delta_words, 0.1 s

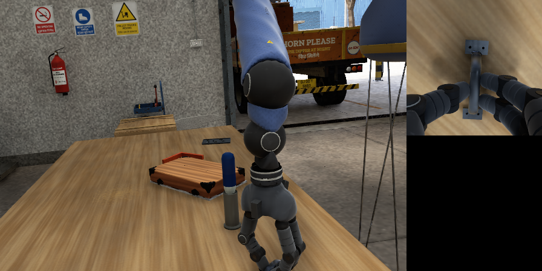R 102 423 636, 0 100 0, 78 0 -63, 10, tips 0 -16 176, 15 16 177, -15 16 177. Base. Camera 1222, -2 23 97, 100 8 0

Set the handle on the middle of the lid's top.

R left 1 up 8 close 10t500503498i500497499m500497499 B500500500
